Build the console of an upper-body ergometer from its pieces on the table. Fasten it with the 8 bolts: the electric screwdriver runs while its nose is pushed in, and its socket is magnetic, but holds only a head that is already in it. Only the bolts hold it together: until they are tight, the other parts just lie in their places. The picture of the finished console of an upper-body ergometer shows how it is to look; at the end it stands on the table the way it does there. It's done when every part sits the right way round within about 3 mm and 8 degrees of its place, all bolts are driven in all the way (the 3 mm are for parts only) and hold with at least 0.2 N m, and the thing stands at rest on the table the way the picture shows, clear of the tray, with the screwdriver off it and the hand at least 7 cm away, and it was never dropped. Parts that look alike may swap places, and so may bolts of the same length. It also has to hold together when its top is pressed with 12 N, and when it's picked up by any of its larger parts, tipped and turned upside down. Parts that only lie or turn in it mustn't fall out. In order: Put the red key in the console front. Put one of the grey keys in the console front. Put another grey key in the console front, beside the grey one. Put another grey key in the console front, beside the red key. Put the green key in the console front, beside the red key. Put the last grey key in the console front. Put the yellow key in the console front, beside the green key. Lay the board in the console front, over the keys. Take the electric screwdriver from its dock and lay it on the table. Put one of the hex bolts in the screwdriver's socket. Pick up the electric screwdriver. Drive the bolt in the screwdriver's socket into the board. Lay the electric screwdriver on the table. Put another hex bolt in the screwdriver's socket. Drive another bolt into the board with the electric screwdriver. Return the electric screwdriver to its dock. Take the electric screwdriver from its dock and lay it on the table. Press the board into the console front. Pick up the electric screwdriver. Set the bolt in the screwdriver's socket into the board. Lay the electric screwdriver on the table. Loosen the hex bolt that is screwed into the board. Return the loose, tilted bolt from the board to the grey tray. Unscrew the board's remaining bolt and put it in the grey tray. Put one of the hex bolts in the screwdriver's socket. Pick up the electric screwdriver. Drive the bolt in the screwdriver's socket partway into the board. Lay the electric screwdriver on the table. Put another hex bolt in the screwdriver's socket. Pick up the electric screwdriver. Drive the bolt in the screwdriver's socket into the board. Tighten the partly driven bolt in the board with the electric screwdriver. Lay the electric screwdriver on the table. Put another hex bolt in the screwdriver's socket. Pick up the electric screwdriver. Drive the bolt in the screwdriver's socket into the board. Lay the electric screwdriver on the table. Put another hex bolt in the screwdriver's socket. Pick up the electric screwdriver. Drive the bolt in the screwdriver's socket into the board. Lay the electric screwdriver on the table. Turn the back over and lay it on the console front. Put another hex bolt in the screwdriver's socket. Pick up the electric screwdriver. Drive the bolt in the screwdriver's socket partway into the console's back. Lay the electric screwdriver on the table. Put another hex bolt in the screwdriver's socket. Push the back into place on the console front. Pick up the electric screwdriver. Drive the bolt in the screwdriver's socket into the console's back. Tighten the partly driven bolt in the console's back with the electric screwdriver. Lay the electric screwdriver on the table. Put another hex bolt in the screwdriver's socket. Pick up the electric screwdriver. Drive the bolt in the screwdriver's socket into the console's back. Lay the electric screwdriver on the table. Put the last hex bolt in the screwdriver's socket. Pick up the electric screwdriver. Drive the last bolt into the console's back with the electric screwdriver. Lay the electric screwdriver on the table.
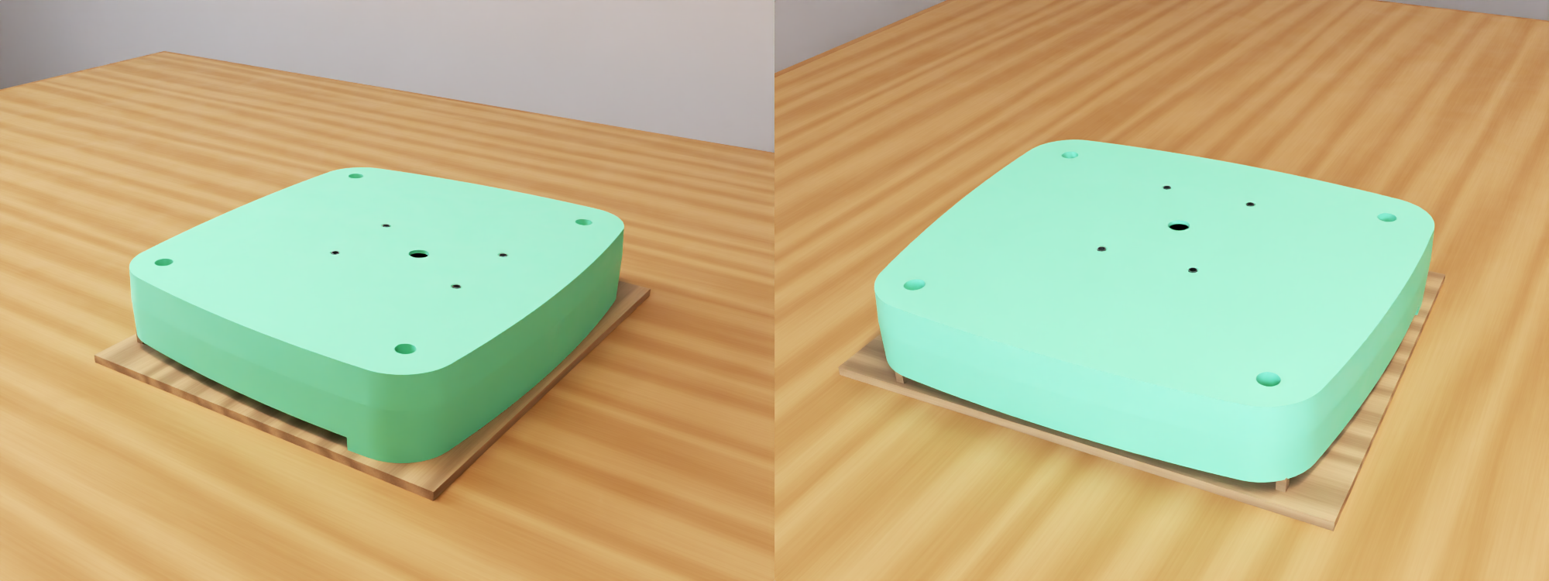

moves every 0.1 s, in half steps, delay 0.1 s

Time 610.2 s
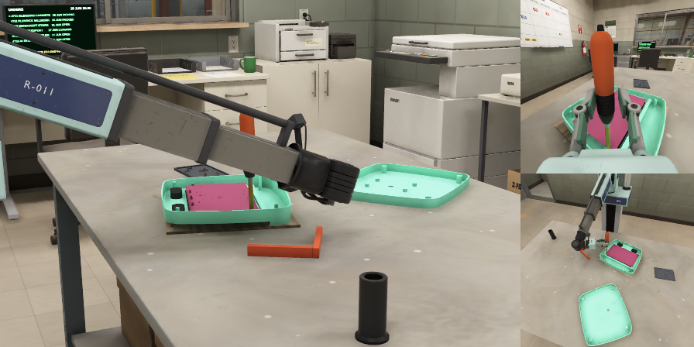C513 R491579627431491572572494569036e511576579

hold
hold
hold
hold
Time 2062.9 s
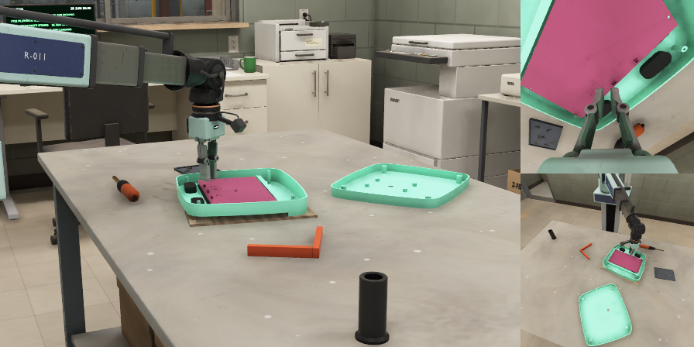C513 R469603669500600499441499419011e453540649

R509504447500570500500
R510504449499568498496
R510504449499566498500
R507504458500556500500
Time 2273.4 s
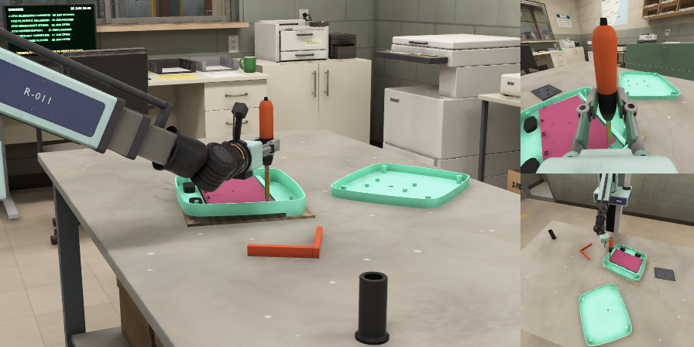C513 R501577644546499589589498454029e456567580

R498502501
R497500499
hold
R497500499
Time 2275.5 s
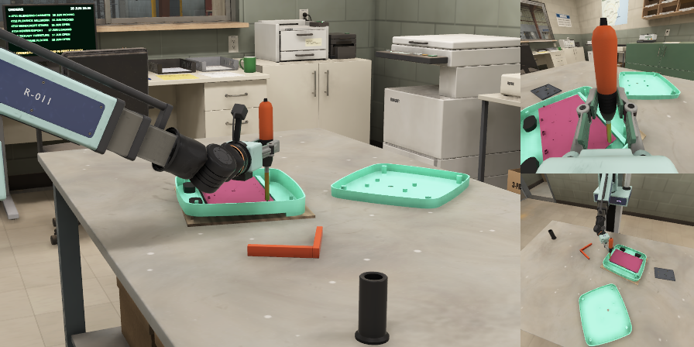C513 R500578644546499589589497454029e456568580

hold
hold
hold
hold
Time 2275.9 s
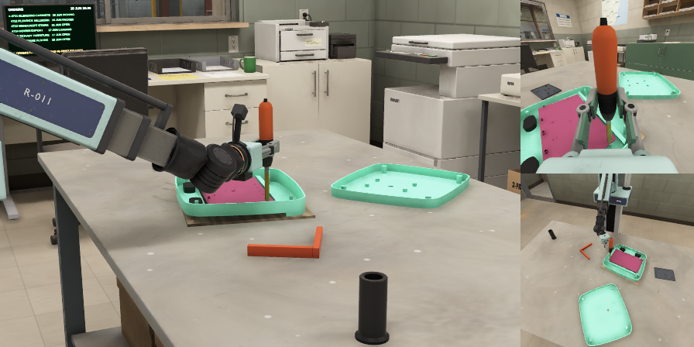C513 R500578644546499589589497454029e456568580

hold
R500500500503500501500
hold
R503502501
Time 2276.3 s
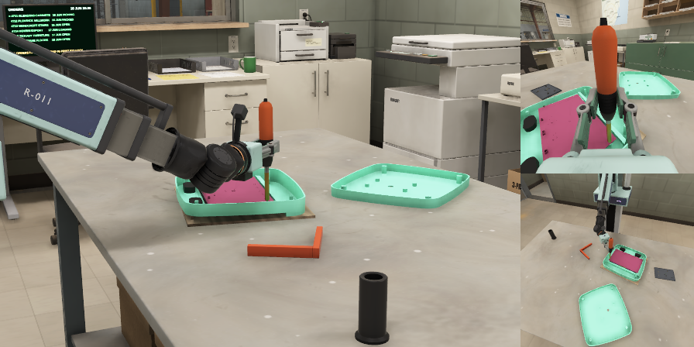C513 R500578644546499589589498454029e456568580

R503502501
R501504502
R500504500
hold
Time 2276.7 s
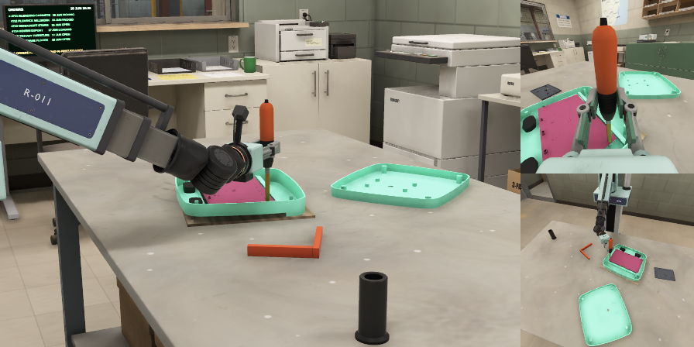C513 R501579644546499589589498454029e456568580

R500500500
hold
hold
hold
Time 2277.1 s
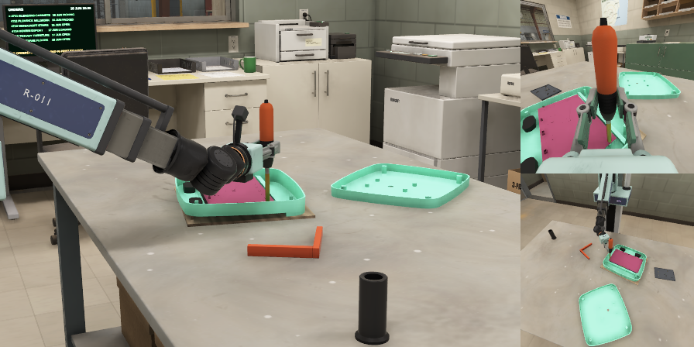C513 R501579644546498589589498454029e456569580

hold
hold
hold
hold
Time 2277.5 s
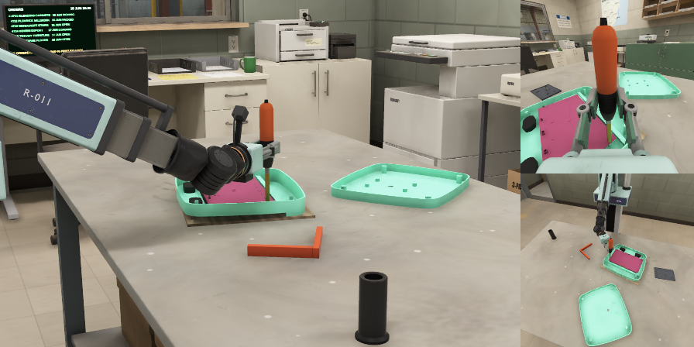C513 R501579644546498589589498454029e456569580

hold
hold
hold
hold
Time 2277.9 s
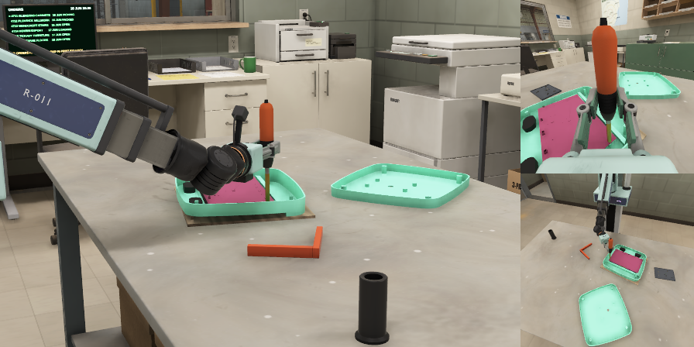C513 R501579644546498589589498454029e456569580

hold
hold
hold
hold
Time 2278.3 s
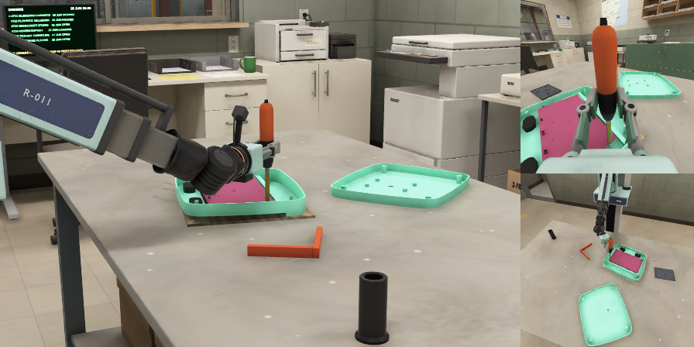C513 R501579644546498589589498454029e456569580

hold
hold
hold
hold
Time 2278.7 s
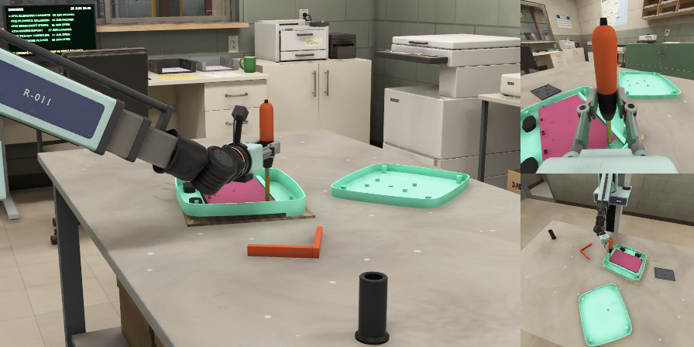C513 R501579644546498589589498454029e456569580

hold
hold
hold
hold
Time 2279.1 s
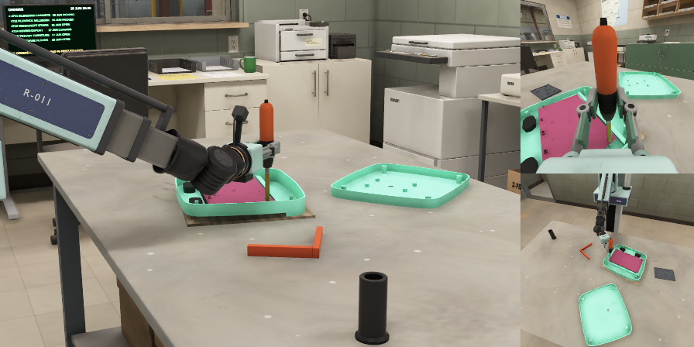C513 R501579644546498589589498454029e456569580

hold
hold
hold
hold
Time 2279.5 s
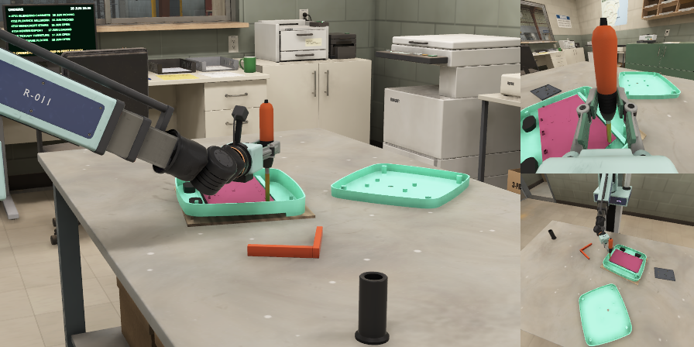C513 R501579644546498589589498454029e456569580

hold
hold
hold
hold
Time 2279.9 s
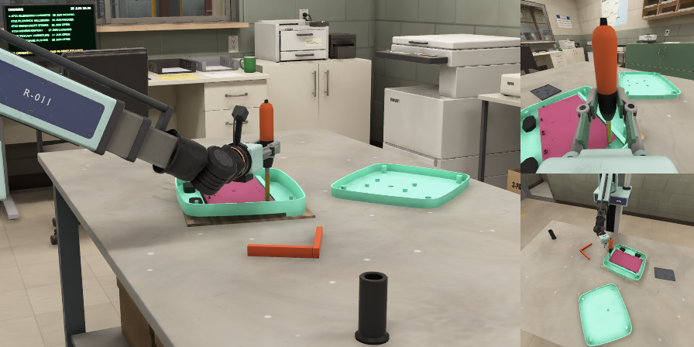C513 R501579644546498589589498454029e456569580

hold
hold
hold
hold
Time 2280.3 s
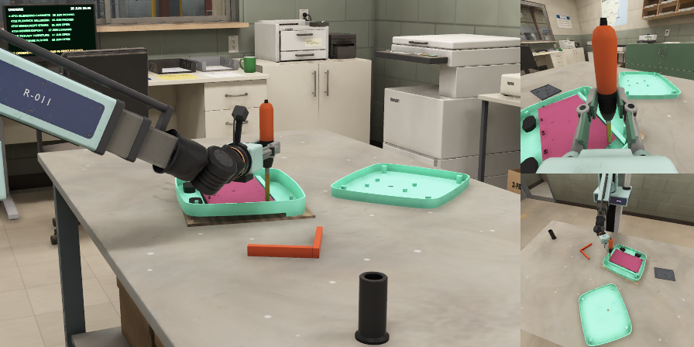C513 R501579644546498589589498454029e456569580

R500502500
R500504500
hold
hold
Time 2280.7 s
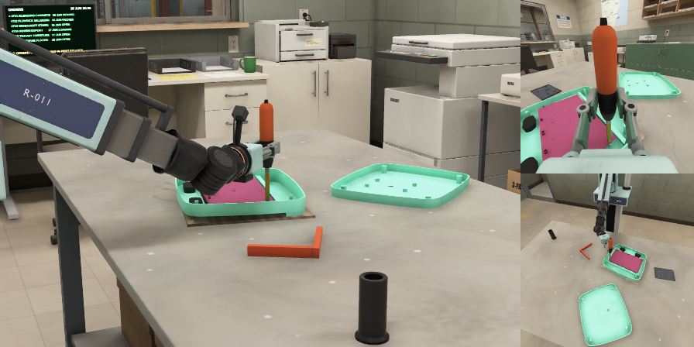C513 R501579644546498589589498454029e456569580

R501504502
hold
hold
R500504500
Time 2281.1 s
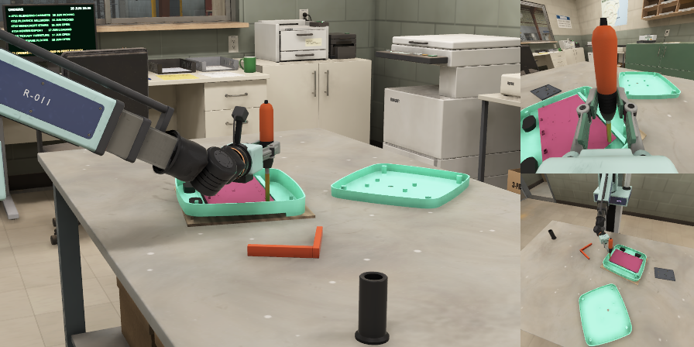C513 R501579644546498589589498454029e456569580

hold
R500506500
hold
R501504502
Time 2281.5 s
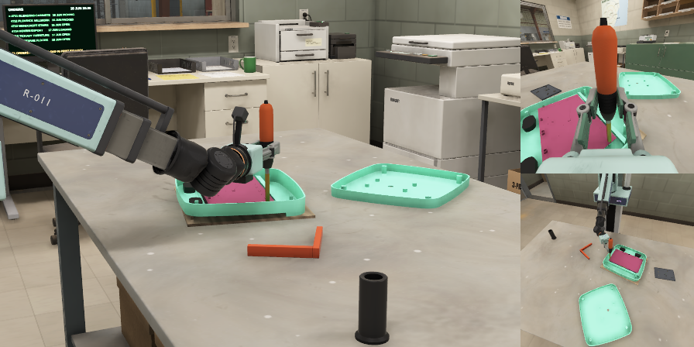C513 R501579644546498589589498454029e456569580

hold
R501504502
hold
hold
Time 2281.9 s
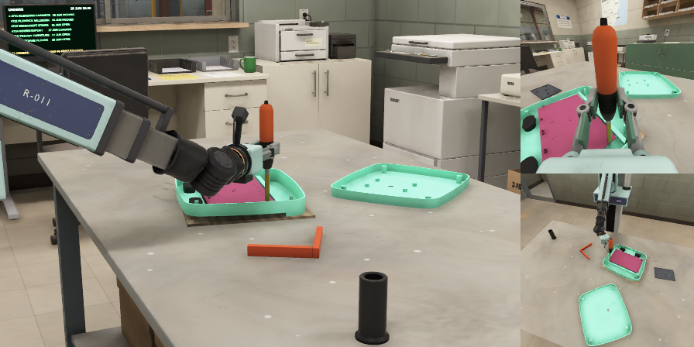C513 R501579644546498589589498454029e456569580

R501506502
R501506502
hold
hold
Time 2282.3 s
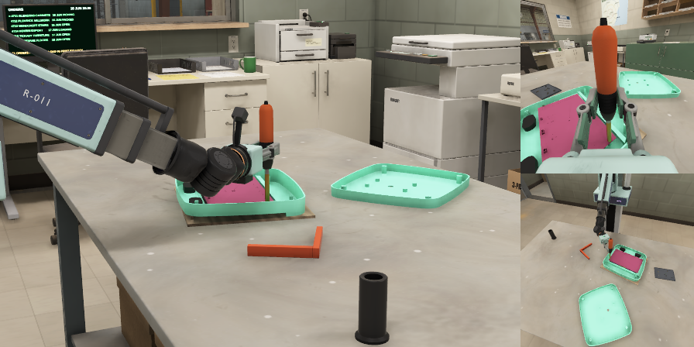C513 R501579644546498589589498454029e456569580

hold
hold
hold
hold
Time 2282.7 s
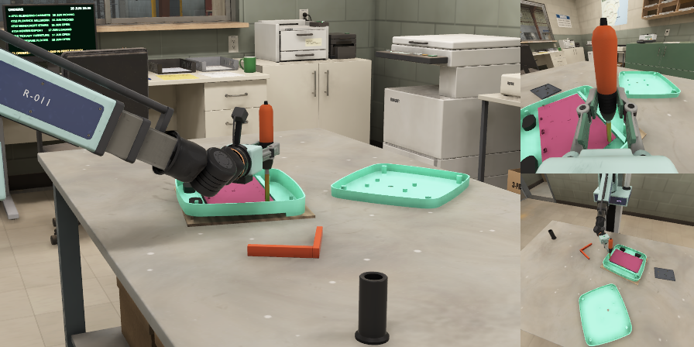C513 R501579644546498589589498454029e456569580

hold
R501502502
R501498502
R501496504
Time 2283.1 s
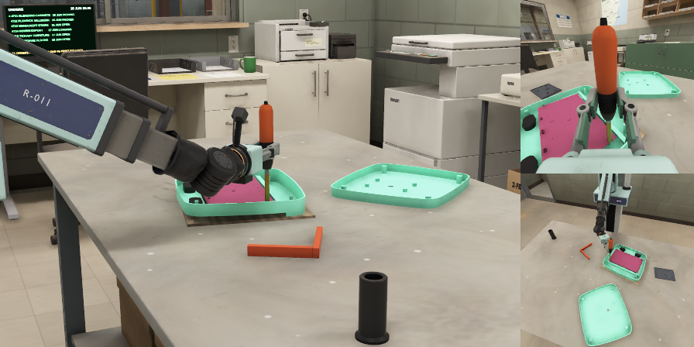C513 R501579644546498589589498454029e456569580

hold
hold
hold
hold
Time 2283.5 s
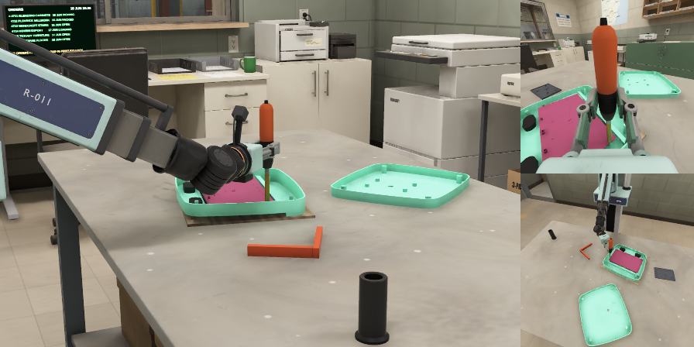C513 R501579644546499589589498454029e456568580

hold
hold
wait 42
R500498500
hold
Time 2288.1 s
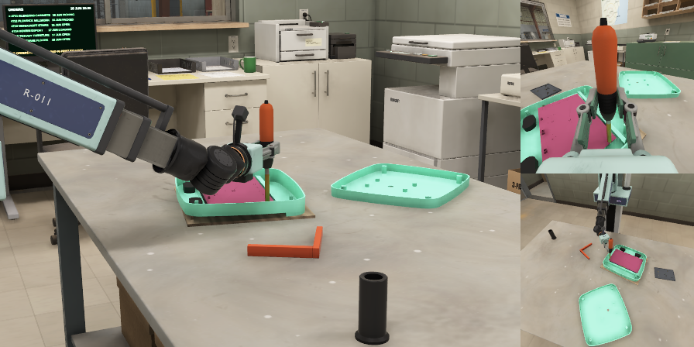C513 R501579644546499589589498454029e456568580

hold
hold
hold
hold
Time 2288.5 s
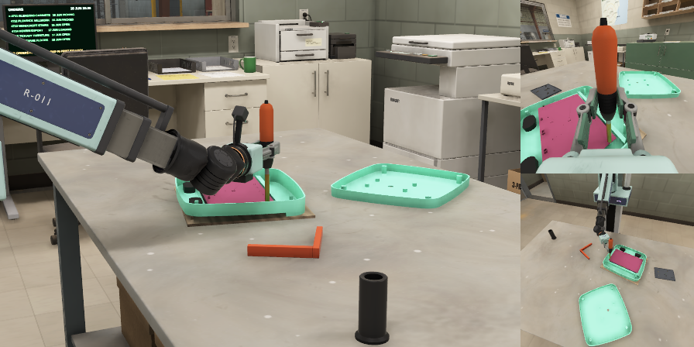C513 R501579644546499589589498454029e456569580

hold
hold
hold
hold
hold
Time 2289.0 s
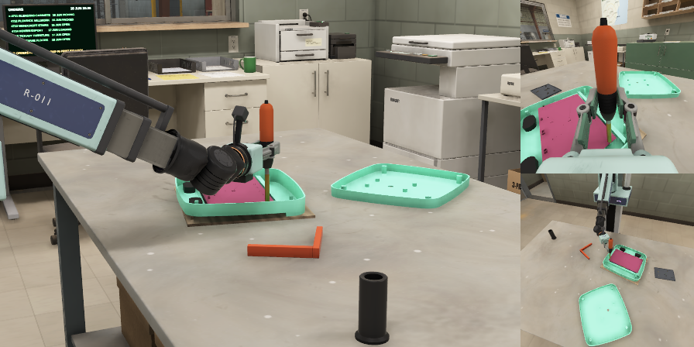C513 R501579644546499589589498454029e456569580

hold
hold
hold
hold
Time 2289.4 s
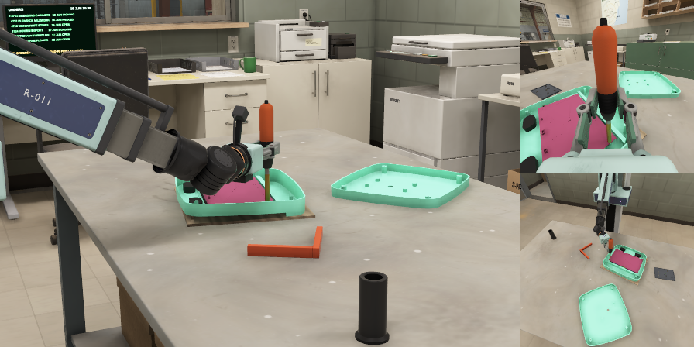C513 R501579644546499589589498454029e456569580

hold
hold
hold
hold
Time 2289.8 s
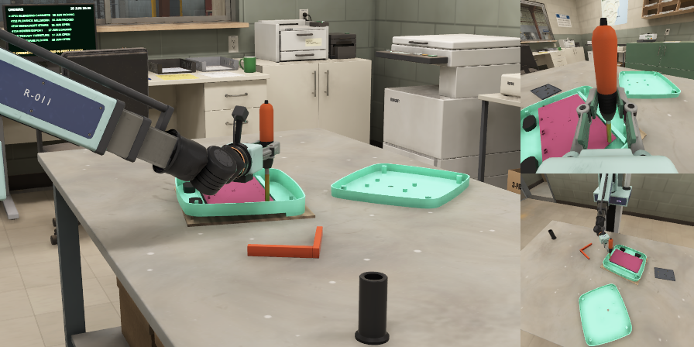C513 R501579644546499589589498454029e456569580

hold
hold
hold
hold
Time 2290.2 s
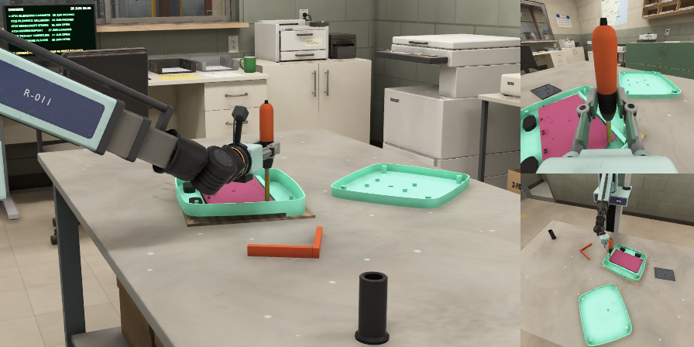C513 R501579644546499589589498454029e456569580

hold
R499498498
hold
hold
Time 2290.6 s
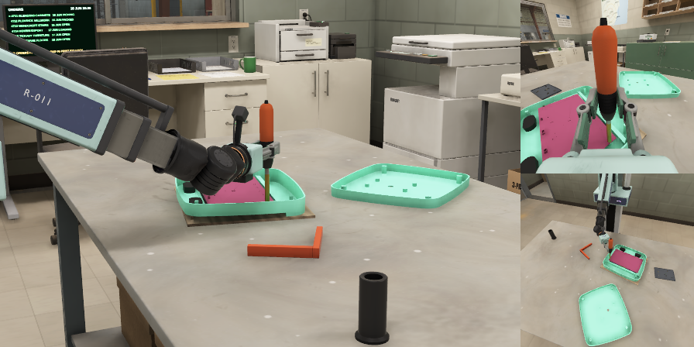C513 R501579644546499589589498454029e456569580

hold
hold
hold
hold
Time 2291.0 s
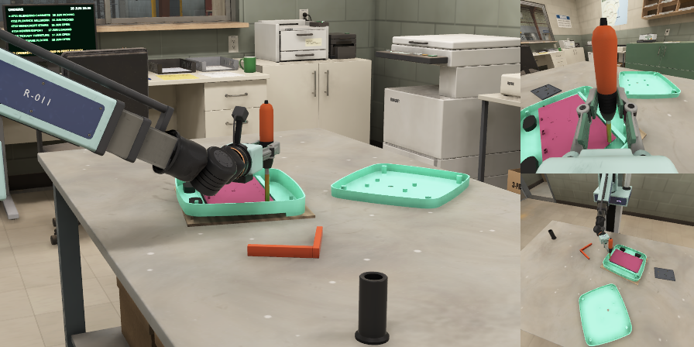C513 R501579644546498589589498454029e456569580

hold
R500500500
R500502500
R500506500
R500510500
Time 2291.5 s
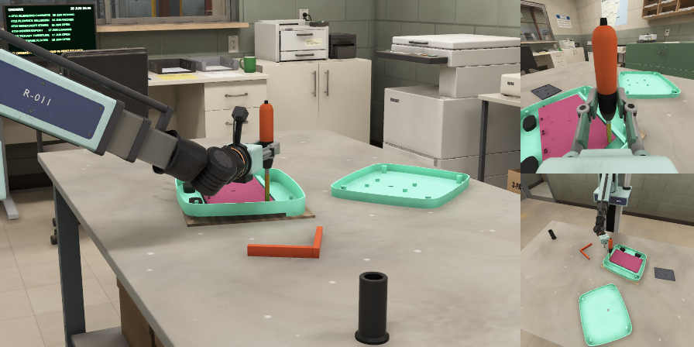C513 R501579643546498589589498454029e456569580

hold
R501508502
hold
hold
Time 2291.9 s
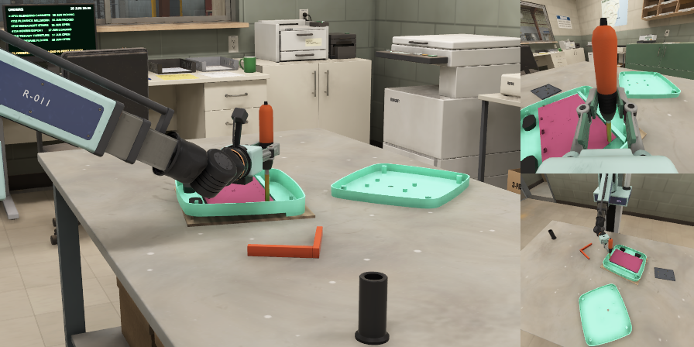C513 R500579643546498589589498454029e456570580

hold
hold
hold
hold
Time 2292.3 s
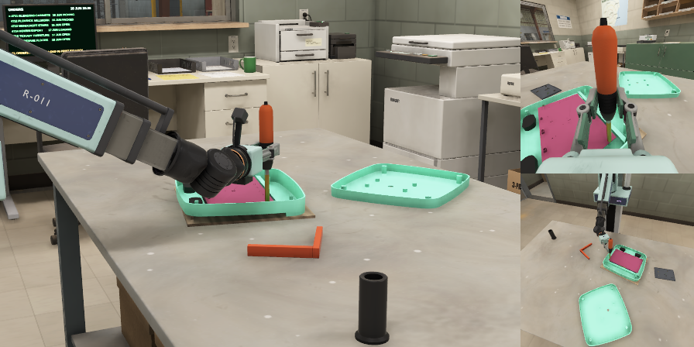C513 R500580643546498589589498454029e456570580

R501506502
hold
hold
R501506502
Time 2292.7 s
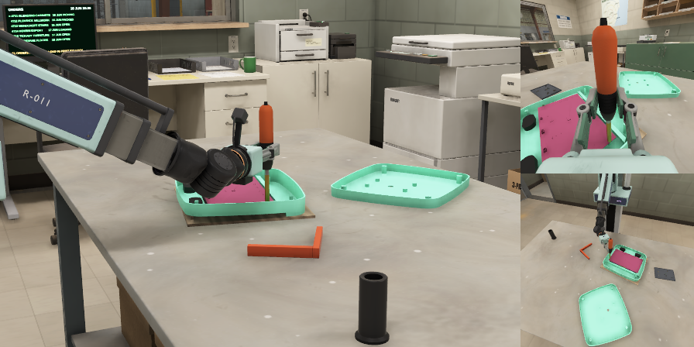C513 R500580643546498589589498454029e456570580

hold
hold
hold
hold
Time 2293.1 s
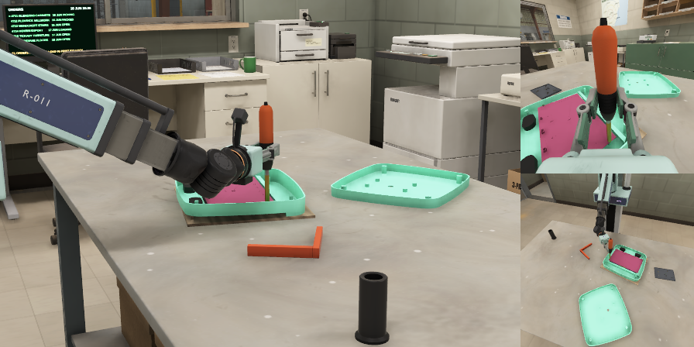C513 R500580643546498589589498454029e456570580

hold
hold
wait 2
R501506502
hold
